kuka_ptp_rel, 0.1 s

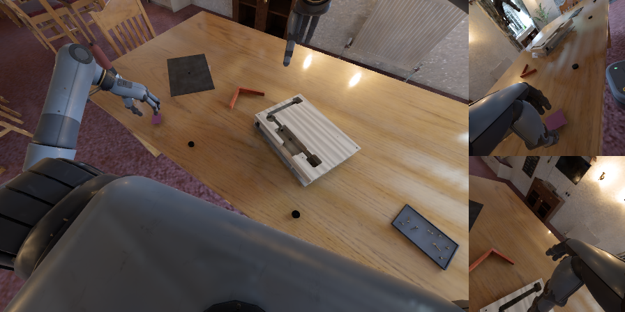R joints 98 40 -68 80 -110 83 -119, 605 43 277, 0 0 -100, 100 0 0, 96, tips 17 -13 122, 29 106 123, 6 107 125, -18 107 121. L joints -13 52 32 105 90 -94 -58, 401 499 60, 0 0 -100, -56 83 -1, 42, tips 17 -18 123, 26 -76 125, 6 -76 124, -13 -40 66. Torso joints 554. Base. Head 21 62. Camera 110 23 529, 44 17 -88, 36 -93 0

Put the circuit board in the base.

R: PTP_REL {A1 0.02, A2 0.04, A3 0.01, A4 0.09, A5 0.00, A6 0.03, A7 0.05}
L: PTP_REL {A1 0.51, A2 -0.21, A3 -1.34, A4 -0.21, A5 -0.25, A6 0.25, A7 -0.90}
L: GRIP(1.2)
L: SET_thumb({thumb_x 1.3, thumb_y -10.5, thumb_z -4.1})
L: SET_index({index_x -0.1, index_y 6.0, index_z -1.6})
L: SET_middle({middle_x 0.0, middle_y 5.9, middle_z -2.1})
